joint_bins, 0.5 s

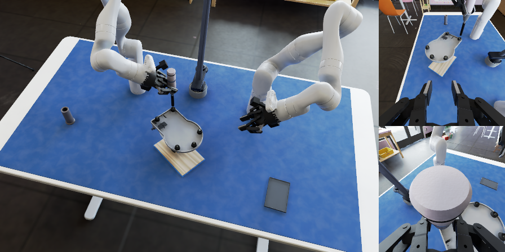R joints 4 13 -8 105 -45 85 -57, 308 -57 350, -38 67 -64, 87 50 0, 35. L joints -70 29 -68 98 -20 75 100, 418 270 350, 0 -72 -70, -100 0 0, 39. Camera 1166 220 1309, -57 -13 -81, -24 97 2

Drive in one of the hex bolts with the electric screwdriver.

128 127 128 126 128 130 126 0 128 128 128 128 128 128 128 115
